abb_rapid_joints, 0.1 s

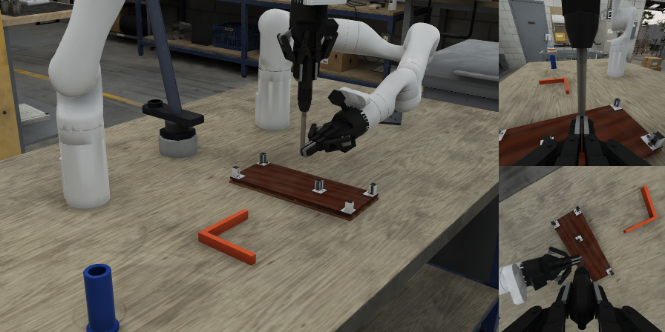R joints 47 24 -2 82 1 74 -76, 372 23 273, 0 -1 -100, -45 -89 0, 28. L joints -43 98 -74 113 27 33 85, 378 46 89, -25 -93 -29, -97 26 0, 2. Camera 1074 -1027 571, -58 72 -38, 77 63 1
T_ROB_R: MoveAbsJ [47.1,23.9,-2.3,82.5,1.5,73.8,-76.3], vmax, fine, tool0;
T_ROB_R: g_MoveTo 28.1;
T_ROB_L: MoveAbsJ [-43.5,98.1,-74.0,112.7,27.1,32.6,85.4], vmax, fine, tool0;
T_ROB_L: g_MoveTo 1.7;

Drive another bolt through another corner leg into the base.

T_ROB_R: MoveAbsJ [47.8,24.0,-1.3,82.6,1.1,73.7,-80.4], vmax, fine, tool0;
T_ROB_R: g_MoveTo 0.0;
T_ROB_L: MoveAbsJ [-43.5,98.1,-74.1,112.8,27.0,32.6,85.4], vmax, fine, tool0;
T_ROB_L: g_MoveTo 0.0;
